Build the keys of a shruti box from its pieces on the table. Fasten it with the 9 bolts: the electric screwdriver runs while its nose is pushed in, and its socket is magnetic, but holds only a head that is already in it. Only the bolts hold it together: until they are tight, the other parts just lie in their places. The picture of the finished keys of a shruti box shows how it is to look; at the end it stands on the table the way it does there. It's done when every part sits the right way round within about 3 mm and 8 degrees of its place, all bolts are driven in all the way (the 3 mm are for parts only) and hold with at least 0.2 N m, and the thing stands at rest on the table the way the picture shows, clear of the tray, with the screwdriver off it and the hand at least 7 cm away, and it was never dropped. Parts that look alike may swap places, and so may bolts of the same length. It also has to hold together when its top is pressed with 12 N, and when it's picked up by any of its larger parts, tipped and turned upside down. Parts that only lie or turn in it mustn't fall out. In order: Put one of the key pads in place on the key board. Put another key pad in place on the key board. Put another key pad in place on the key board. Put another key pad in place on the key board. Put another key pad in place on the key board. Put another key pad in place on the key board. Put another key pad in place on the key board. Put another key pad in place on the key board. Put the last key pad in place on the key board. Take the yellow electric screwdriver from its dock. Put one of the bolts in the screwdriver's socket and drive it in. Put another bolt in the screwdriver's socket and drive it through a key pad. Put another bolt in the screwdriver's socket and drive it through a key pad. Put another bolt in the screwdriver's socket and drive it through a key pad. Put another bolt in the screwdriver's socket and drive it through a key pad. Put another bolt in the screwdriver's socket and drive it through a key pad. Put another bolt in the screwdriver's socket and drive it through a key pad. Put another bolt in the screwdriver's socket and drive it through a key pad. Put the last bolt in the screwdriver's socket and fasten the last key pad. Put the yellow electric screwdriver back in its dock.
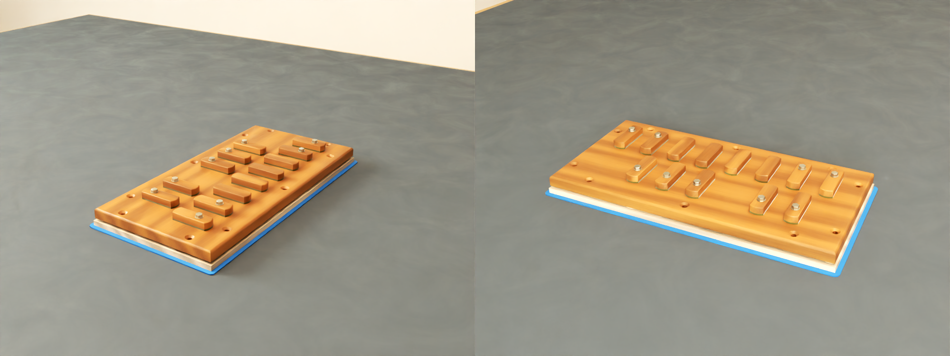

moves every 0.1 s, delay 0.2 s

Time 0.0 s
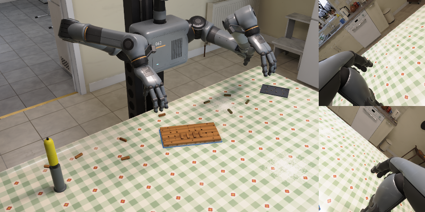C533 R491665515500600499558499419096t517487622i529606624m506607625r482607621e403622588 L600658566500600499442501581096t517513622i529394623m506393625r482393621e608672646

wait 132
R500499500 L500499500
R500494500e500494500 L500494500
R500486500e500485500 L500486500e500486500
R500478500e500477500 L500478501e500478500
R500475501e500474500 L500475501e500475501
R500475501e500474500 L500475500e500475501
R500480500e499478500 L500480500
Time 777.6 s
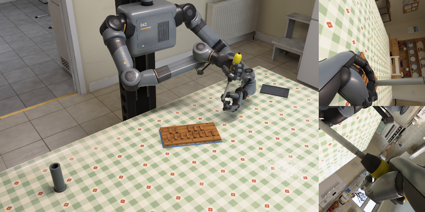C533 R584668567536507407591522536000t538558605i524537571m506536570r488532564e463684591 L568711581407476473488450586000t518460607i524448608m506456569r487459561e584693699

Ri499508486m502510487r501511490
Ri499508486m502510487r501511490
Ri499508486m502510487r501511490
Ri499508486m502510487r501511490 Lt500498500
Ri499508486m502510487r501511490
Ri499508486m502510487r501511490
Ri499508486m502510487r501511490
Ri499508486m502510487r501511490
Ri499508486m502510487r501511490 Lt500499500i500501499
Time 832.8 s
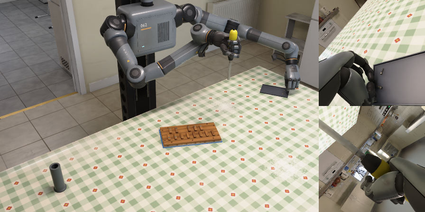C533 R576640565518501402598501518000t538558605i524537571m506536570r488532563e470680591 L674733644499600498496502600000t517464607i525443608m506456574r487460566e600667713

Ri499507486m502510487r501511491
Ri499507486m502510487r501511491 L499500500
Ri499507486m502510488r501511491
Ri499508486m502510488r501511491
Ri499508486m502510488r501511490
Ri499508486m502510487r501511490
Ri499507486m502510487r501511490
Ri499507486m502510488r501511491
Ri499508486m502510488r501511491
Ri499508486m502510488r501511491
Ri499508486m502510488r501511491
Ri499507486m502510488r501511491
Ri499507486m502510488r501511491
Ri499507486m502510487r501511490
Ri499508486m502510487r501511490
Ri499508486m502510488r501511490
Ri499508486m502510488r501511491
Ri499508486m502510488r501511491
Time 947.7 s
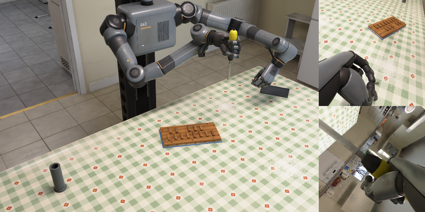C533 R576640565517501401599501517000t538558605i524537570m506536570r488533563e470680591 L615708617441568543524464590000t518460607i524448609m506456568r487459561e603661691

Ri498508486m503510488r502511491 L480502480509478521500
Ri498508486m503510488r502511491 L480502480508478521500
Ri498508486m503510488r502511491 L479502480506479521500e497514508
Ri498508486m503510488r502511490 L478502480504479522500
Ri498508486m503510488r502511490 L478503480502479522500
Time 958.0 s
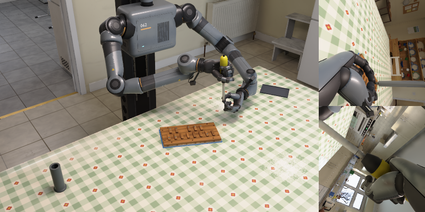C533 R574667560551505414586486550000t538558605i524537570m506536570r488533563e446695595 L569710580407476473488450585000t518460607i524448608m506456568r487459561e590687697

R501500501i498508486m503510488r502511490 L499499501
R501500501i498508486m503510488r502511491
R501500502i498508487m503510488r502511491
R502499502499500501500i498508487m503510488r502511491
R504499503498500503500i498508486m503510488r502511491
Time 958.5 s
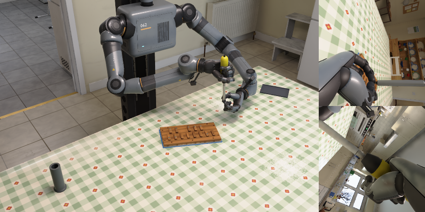C533 R575667561550506414586486549000t538558605i524537570m506536570r488533563e447695595 L569710580407476473488450585000t518460607i524448608m506456568r487459561e590687697

R507498505497500505500i498508486m503510488r502511491
R509498506496500507500i498508486m503510488r502511491
R510498506496500508500i498508486m503510488r502511490
R510499506496500508500i498508487m503510488r502511490
R510499507496500508500i498508487m503510488r502511490
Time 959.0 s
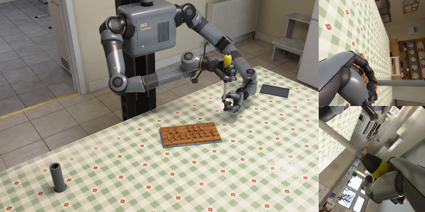C533 R579666563550505414587499550000t538558605i524537570m506536570r488533563e450689590 L569710580407476473488450585000t518460607i524448608m506456568r487459561e590687697

R510500507496500508500i498508487m503510488r502511491
R510500507496499508500i498508486m503510488r502511491
R509501506496499507500i498508486m503510488r502511491
R506500503498500504500i498508486m503510488r502511491
Ri498508487m503510488r502511491
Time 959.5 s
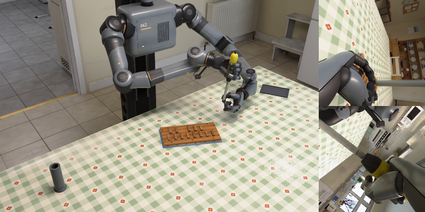C533 R584667567550505413585515550000t538558605i524537570m506536570r488533563e456682586 L569710580407476473488450585000t518460607i524448608m506456568r487459561e590687697

R500499501500500500500i498508487m503510488r502511490
Ri498508486m503510488r502511490
R499499500i498508486m503510488r502511490
Ri498508486m503510488r502511491
R500499501499500501500i498508487m503510488r502511491
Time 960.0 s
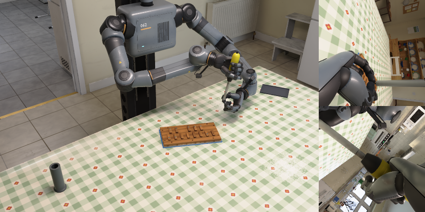C533 R585667567550505413585517550000t538558605i524537570m506536570r488533563e457682586 L569710580407476473488450585000t518460607i524448608m506456568r487459561e590687697

R502500503498500502500i498508487m503510488r502511491e503493497
R503500503498500503500i498508486m503510488r502511491
Ri498508486m503510488r502511490
Ri498508486m503510488r502511490
R499499500i498508486m503510488r502511491
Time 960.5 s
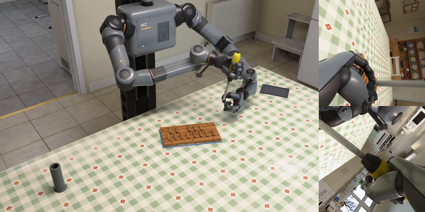C533 R586667568549504413585521549000t538558605i524537570m506536570r488533563e458679585 L569710580407476473488450586000t518460607i524448608m506456568r487459561e590687697

R499498500i498508486m503510488r502511491
R500498500i498508486m503510488r502511491
Ri498508486m503510488r502511491
Ri498508486m503510488r502511491
Ri498508486m503510488r502511491
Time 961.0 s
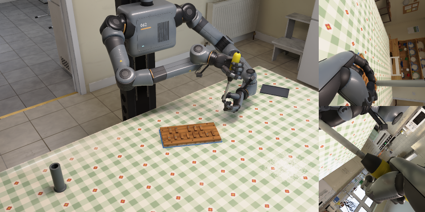C533 R586667568549504413585520549000t538558605i524537570m506536570r488533563e458679585 L569710580407476473488450585000t518460607i524448608m506456568r487459561e590687697

Ri498508486m503510488r502511491
Ri498508486m503510488r502511491
Ri498508486m503510488r502511491
Ri498508486m503510488r502511491
Ri498508486m503510488r502511491
Ri498508486m503510488r502511490
Ri498508486m503510488r502511490
Ri498508486m503510488r502511490
Ri498508487m503510488r502511491
Ri498508487m503510488r502511491
Ri498508486m503510488r502511491
Ri498508486m503510488r502511491
Ri498508486m503510488r502511491
Ri498508486m503510488r502511491
Ri498508486m503510488r502511491
Ri498508486m503510488r502511491 L500500500i500502498
Ri498508486m503510488r502511491 Lt500499500i500501500
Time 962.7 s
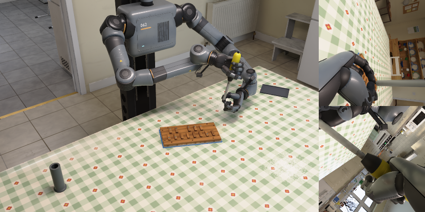C533 R586667568549504413585520549000t538558605i524537570m506536570r488533563e458679585 L569710580407476473488450585000t518460607i524448608m506456568r487459561e590687697

R500500500i498508486m503510488r502511491 Lt500501500i500499500
R500499500i498508486m503510488r502511491 Lt500502500i500498500
R500497500i498508486m503510488r502511490 Lt500503500i500498500
R501492500i498508486m503510488r502511490 Lt500503500i500497500
R501488500i498508486m503510488r502511491 L501500502t500504500i501495500m500500501r500500501
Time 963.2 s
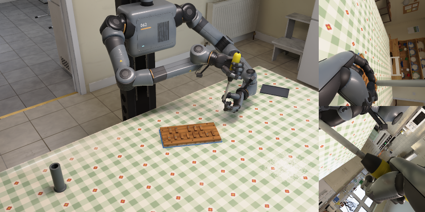C533 R586667568549504413585521549000t538558605i524537570m506536570r488533563e458679585 L569710580407476473488450585000t518461607i525446609m506456568r487459561e590687697

R498486496501502500500i498508486m503510488r502511491 L509500508t500504500m500500504r500500503
R492487489502505499500i498508486m503510488r502511491 L517499515m500500505r500500504
R483493479502510497500i498508486m503510488r502511491 L523497520m500500505r500500504
R474500470502514495500i498508486m503510488r502511491 L527495521500501498500
R471504465502516495500i498508486m503510488r502511491 L530493518502504493500e512483504
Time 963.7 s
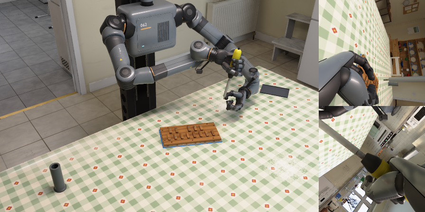C533 R583661562542505410589518543000t538558605i524537570m506536570r488533563e458678584 L575710585407476472488449585001t518466607i525441609m506456573r487459565e591686701

R470504463502516495500i498508486m503510488r502511491 L529493510503508487500m500500501
R471504463501516494500i498508486m503510488r502511491 L521496495503512480500
R471506463500517494500i498508486m503510488r502511491 L512500483504514476500
R471509464500516495500i498508486m503510488r502511491 L507501475503515474500
R472513468500515495500i498508486m503510488r502511491 L504503474501515473500
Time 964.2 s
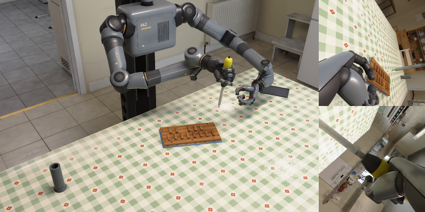C533 R566664542515503401599507515000t538558605i524537570m506536570r488533563e451684587 L588709587401504487487449585001t518466607i525441609m506456575r487459566e597676693

R479520477499511496500i498508486m503510488r502511491 L503503474499515473500
R487526486499507498500i498508486m503510488r502511491 L503503475498515473500
R494527494500503499500i498508486m503510488r502511491 L503503474497515473500
R497526498i498508486m503510488r502511491 L503503474495514474500
R498524501i498508486m503510488r502511491 L502504474493514474500
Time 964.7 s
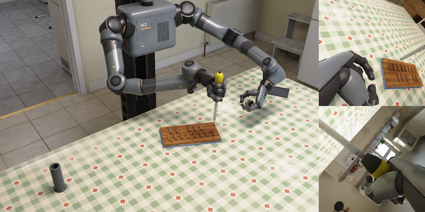C533 R555675531498502400600501498000t538558605i524537570m506536570r488533563e447690591 L592713574415551514488457589001t518466607i525441609m506456575r487459566e595666670

R499520501i498508486m503510488r502511491 L501504475492515474500
R500512501i498508486m503510488r502511491 L501504476491515475500
R500504501i498508486m503510488r502511491 L501504476490514476500
Ri498508486m503510488r502511491 L501505477488514476500e496495491
Ri498508486m503510488r502511491 L501506478486515477500
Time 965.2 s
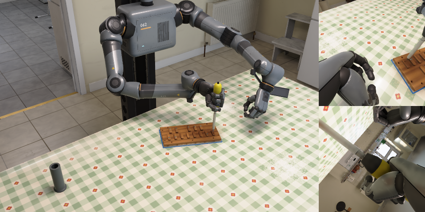C533 R555684531498502400600501498000t538558605i524537570m506536570r488533563e446692593 L595717561452585521498474597001t518466607i525441609m506456575r487459566e589661656

Ri498508486m503510488r502511491 L501507479485515478500
Ri498508486m503510488r502511491 L501506479485514479500
Ri498508486m503510488r502511491 L501505482486512483500
Ri498508487m503510488r502511491 L501505487489509488500
Ri498508487m503510488r502511491 L500503493493505493500
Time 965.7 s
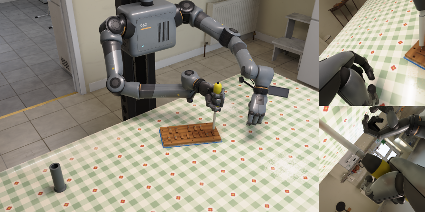C533 R555684531498502400600501498000t538558605i524537570m506536570r488533563e446692593 L598720548493600504518497598001t518466607i525441609m506456575r487459566e587661655

Ri498508486m503510488r502511491
Ri498508486m503510488r502511491
Ri498508486m503510488r502511491
Ri498508486m503510488r502511491
Ri498508486m503510488r502511491
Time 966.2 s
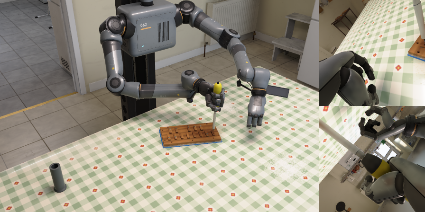C533 R555684531498502400600501498000t538558605i524537570m506536570r488533563e446692593 L599720546499600498522502597001t518466607i525441609m506456575r487459566e587663656

Ri498508486m503510488r502511491
Ri498508486m503510488r502511491
Ri498508486m503510488r502511491
Ri498508486m503510488r502511491
Ri498508486m503510488r502511491
Ri498508486m503510488r502511491
Ri498508486m503510488r502511491
Ri498508486m503510488r502511491
Ri498508486m503510488r502511490
Ri498508486m503510488r502511490
Ri498508486m503510488r502511491
Ri498508487m503510488r502511491
Ri498508487m503510488r502511491
Ri498508486m503510488r502511491
Ri498508486m503510488r502511491
Ri498508486m503510488r502511491
Ri498508486m503510488r502511491
Ri498508486m503510488r502511491
Ri498508486m503510488r502511491
R500500500i498508486m503510488r502511491
R501502500i498508486m503510488r502511491e500498498
R502504500i498508486m503510488r502511491
R501505500i498508486m503510488r502511491
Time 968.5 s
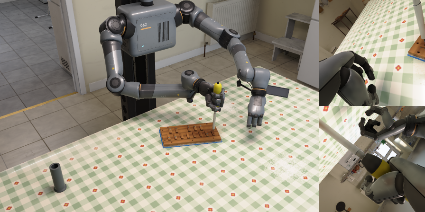C533 R555684531498502400600501498000t538558605i524537570m506536570r488533563e446692593 L599720546499600498522502597001t518466607i525441609m506456575r487459566e587663656

R501504500i498508486m503510488r502511491
R500503500i498508486m503510488r502511491
R500501501i498508486m503510488r502511491
R499501501i498508486m503510488r502511491
Ri498508487m503510488r502511491
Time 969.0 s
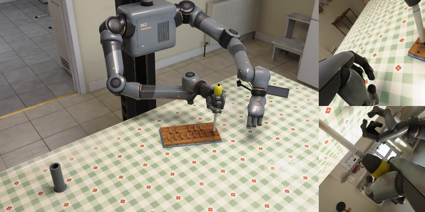C533 R556687531498502400600501498000t538558605i524537570m506536570r488533563e447692593 L599720546499600498522502597001t518466607i525441609m506456575r487459566e587663656

R499499499i498508487m503510488r502511491
R499499499i498508486m503510488r502511491
Ri498508486m503510488r502511491
R500499500i498508486m503510488r502511491
R500500500i498508486m503510488r502511491
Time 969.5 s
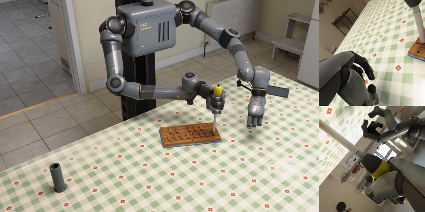C533 R556687531498502400600501498000t538558605i524537570m506536570r488533563e446692593 L599720546499600498522502597001t518466607i525441609m506456575r487459566e587663656

Ri498508486m503510488r502511491
R500501501i498508487m503510488r502511491
R500501501i498508487m503510488r502511491
R500502501i498508486m503510488r502511491
R500502500i498508486m503510488r502511491
Ri498508486m503510488r502511490
R500501500i498508486m503510488r502511490
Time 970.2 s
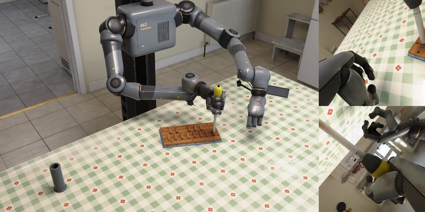C533 R556688531498502400600501498000t538558605i524537570m506536570r487533563e447693593 L599720546499600498522502597001t518466607i525441609m506456575r487459566e587663656

R500501500i498508486m503510488r502511491
R499501500i498508487m503510488r502511491
Ri498508487m503510488r502511491
Ri498508486m503510488r502511491
Ri498508486m503510488r502511491
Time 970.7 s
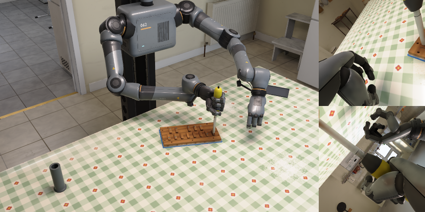C533 R556689531498502400600501498000t538558605i524537570m506536570r488533563e446693593 L599720546499600498522502597001t518466607i525441609m506456575r487459566e587663656

Ri498508486m503510488r502511491
Ri498508486m503510488r502511490
Ri498508486m503510488r502511490
Ri498508487m503510488r502511490
Ri498508487m503510488r502511491
Ri498508487m503510488r502511491
Ri498508486m503510488r502511491
Ri498508486m503510488r502511491
Ri498508486m503510488r502511491
Ri498508486m503510488r502511491
Ri498508486m503510488r502511491
Ri498508486m503510488r502511491
R500500500i498508486m503510488r502511491
R500503500i498508486m503510488r502511491
R500505500i498508487m503510488r502511490
R500506500i498508487m503510488r502511490
R500505500i498508486m503510488r502511491
R500505500i498508486m503510488r502511491
Ri498508486m503510488r502511491
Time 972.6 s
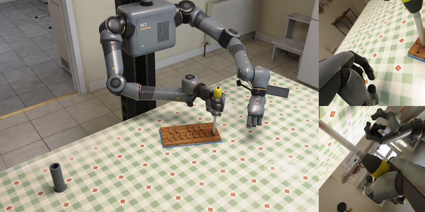C533 R556690531498503400600501498000t538558605i524537570m506536570r488533563e447693594 L598720546499600498522502597001t518466607i525441609m506456575r487459566e587663656

R500505500i498508486m503510488r502511491
Ri498508486m503510488r502511491
R500505500i498508486m503510488r502511491
Ri498508486m503510488r502511491
R500505500i498508486m503510488r502511491
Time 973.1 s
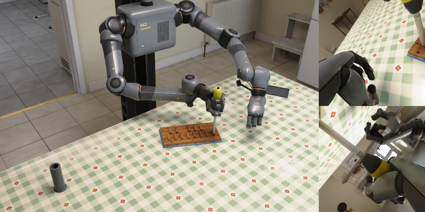C533 R555690531498503400600501498000t538558605i524537570m506536570r488533563e446693594 L598720546499600498522502597001t518466607i525441609m506456575r487459566e587663656

R500506501i498508486m503510488r502511491
Ri498508486m503510488r502511491
R500505500i498508486m503510488r502511491
Ri498508486m503510488r502511491
R500505500i498508486m503510488r502511491
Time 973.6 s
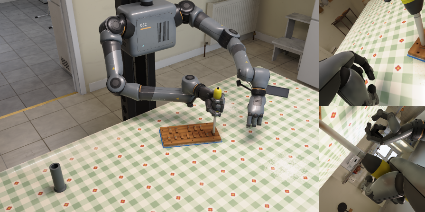C533 R555691531498503400600501498000t538558605i524537570m506536570r488533563e446693594 L598720546499600498522502597001t518466607i525441609m506456575r487459566e587663656

Ri498508486m503510488r502511491
R500506500i498508486m503510488r502511490
Ri498508486m503510488r502511490
Ri498508486m503510488r502511491
Ri498508487m503510488r502511491
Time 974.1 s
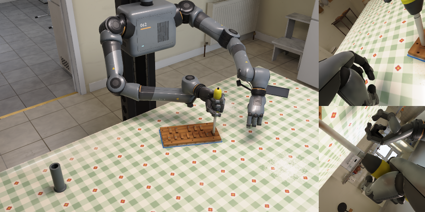C533 R556691531498503400600501498000t538558605i524537570m506536570r488533563e447693594 L598720546499600498522502597001t518466607i525441609m506456575r487459566e587663656

Ri498508486m503510488r502511491
R500506500i498508486m503510488r502511491
Ri498508486m503510488r502511491
Ri498508486m503510488r502511491
Ri498508486m503510488r502511491
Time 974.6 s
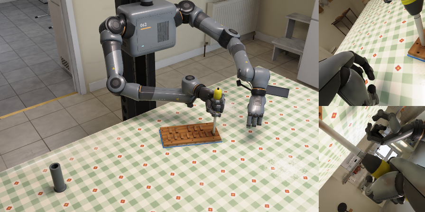C533 R556691531498503400600501498000t538558605i524537570m506536570r488533563e446693594 L598720546499600498522502597001t518466607i525441609m506456575r487459566e587663656

Ri498508486m503510488r502511491
R500506501i498508486m503510488r502511491
Ri498508486m503510488r502511491
Ri498508486m503510488r502511491
Ri498508486m503510488r502511491
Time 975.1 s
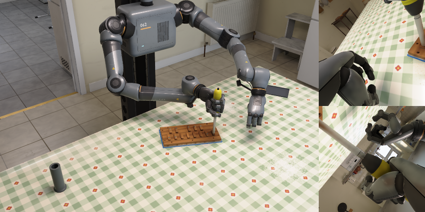C533 R555691531498503400600501498000t538558605i524537570m506536570r488533563e446693594 L598720546499600498522502597001t518466607i525441609m506456575r487459566e587663656

Ri498508486m503510488r502511491
R500506500i498508486m503510488r502511491
Ri498508486m503510488r502511491
Ri498508486m503510488r502511491
Ri498508486m503510488r502511491
